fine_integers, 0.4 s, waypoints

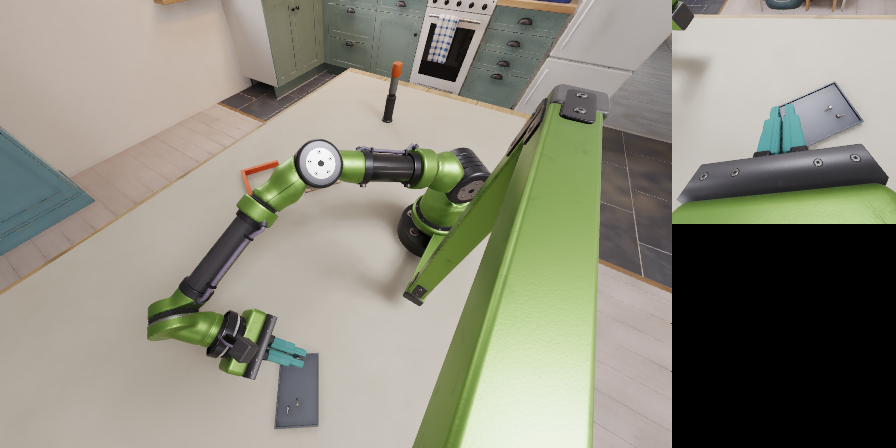R 108 444 808, -71 -27 -65, -36 93 0, 7. Camera 21 439 1297, 33 -49 -81, -83 -56 0
10761,44411,80800,4116,-22436,1913,653

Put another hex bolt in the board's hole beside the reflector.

17531,30064,84316,7162,-25721,1664,737
